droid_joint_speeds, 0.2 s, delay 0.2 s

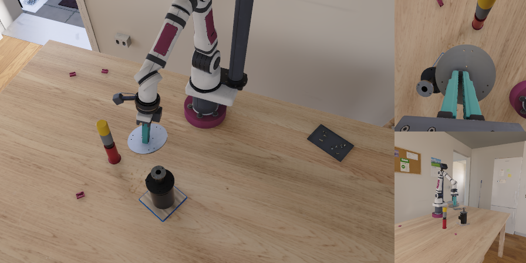R joints 11 3 118 -21 59 -123, 330 -80 229, 13 -10 -99, -98 -18 -11, 8. Camera 844 283 1118, -54 -20 -82, -34 94 -1

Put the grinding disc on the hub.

[-0.30, 0.09, -0.16, -0.07, -0.10, -0.58, 1.00]
